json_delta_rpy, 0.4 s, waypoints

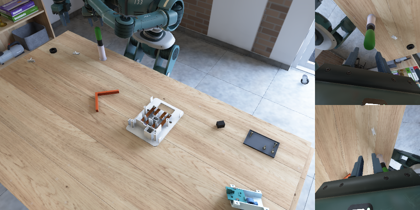R 329 -310 266, -1 1 -100, -97 -26 1, 24. L 219 -181 247, -26 -22 -94, 64 -76 0, 48. Base. Camera 1104 867 1027, -55 -38 -75, -57 82 0

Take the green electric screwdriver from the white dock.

{"right": {"position": {"x": 0.1, "y": 0.0, "z": 0.0}}, "left": {"position": {"x": 1.7, "y": -1.0, "z": -80.6}, "rotation": {"roll": 0.0, "pitch": 0.0, "yaw": -0.4}}, "base": {"forward": 0.0, "left": 0.2, "turn_left": 0.0}}
